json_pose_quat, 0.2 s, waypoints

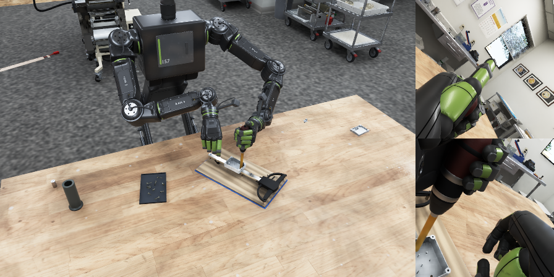R 559 9 97, 30 -1 -95, 90 -34 29, 2, tips 18 35 106, 18 59 108, 7 44 74, -10 40 66, -22 39 59. L 592 34 217, -1 -99 13, -99 0 -13, 0, tips 67 -95 80, 21 -40 77, 5 -35 72, -11 -34 70, -29 -46 76. Base. Camera 1404 -378 907, -73 30 -62, 37 93 1
{"right": {"position": [0.559, 0.009, 0.097], "rotation": [0.093, 0.808, 0.569, 0.120], "gripper": 0.002, "thumb": [0.018, 0.035, 0.106], "index": [0.018, 0.059, 0.108], "middle": [0.007, 0.044, 0.074], "ring": [-0.010, 0.040, 0.066], "little": [-0.022, 0.039, 0.059]}, "left": {"position": [0.592, 0.034, 0.217], "rotation": [0.499, 0.434, -0.499, 0.560], "gripper": 0.000, "thumb": [0.067, -0.095, 0.080], "index": [0.021, -0.040, 0.077], "middle": [0.005, -0.035, 0.072], "ring": [-0.011, -0.034, 0.070], "little": [-0.029, -0.046, 0.076]}, "base": [0.000, 0.000, 0.000]}

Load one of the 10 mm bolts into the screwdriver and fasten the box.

{"right": {"position": [0.556, -0.017, 0.098], "rotation": [0.083, 0.846, 0.513, 0.117], "gripper": 0.001, "thumb": [0.018, 0.035, 0.107], "middle": [0.007, 0.043, 0.073], "little": [-0.021, 0.040, 0.058]}, "left": {"position": [0.592, 0.035, 0.210], "rotation": [0.501, 0.435, -0.496, 0.560], "thumb": [0.065, -0.096, 0.080], "index": [0.021, -0.040, 0.073], "middle": [0.005, -0.036, 0.067], "ring": [-0.011, -0.035, 0.066], "little": [-0.029, -0.046, 0.074]}}
